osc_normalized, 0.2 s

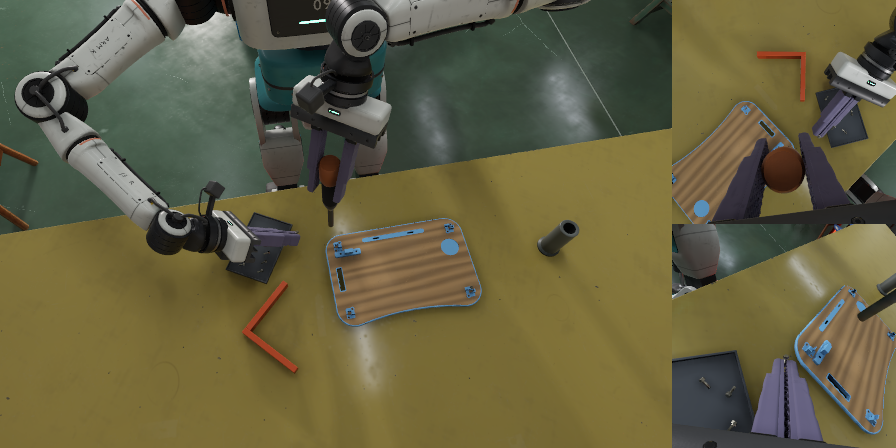R 433 -124 54, -12 76 -64, 77 47 43, 2. L 456 -49 280, 28 -20 -94, -57 -82 0, 35. Base. Camera 806 -93 871, -43 7 -90, 16 99 0

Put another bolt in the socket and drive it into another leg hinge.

[0.052, 0.083, 0.023, 0.230, 0.355, -0.176, 1.00, 0.001, -0.003, 0.000, 0.000, 0.000, 0.000, 0.61, 0.000, 0.000, 0.000]
